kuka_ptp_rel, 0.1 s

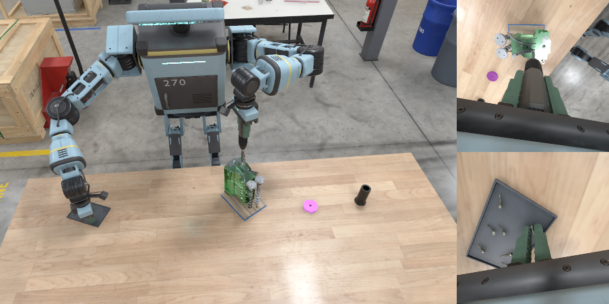R joints 82 47 -90 65 -98 67 -92, 537 -415 18, 0 0 -100, 93 36 0, 7. L joints 126 43 -93 104 -74 96 -8, 457 203 374, 0 0 -100, -94 -34 0, 31. Torso joints 475. Base. Camera 1339 76 1191, -69 6 -72, 9 100 0

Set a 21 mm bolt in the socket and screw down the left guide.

R: PTP_REL {A1 -0.12, A2 -0.17, A3 -0.01, A4 -0.28, A5 0.01, A6 -0.12, A7 -0.10}
R: GRIP(7.4)
L: PTP_REL {A1 -0.04, A2 -0.03, A3 -0.02, A4 -0.12, A5 -0.02, A6 0.00, A7 -0.10}
L: GRIP(0.0)
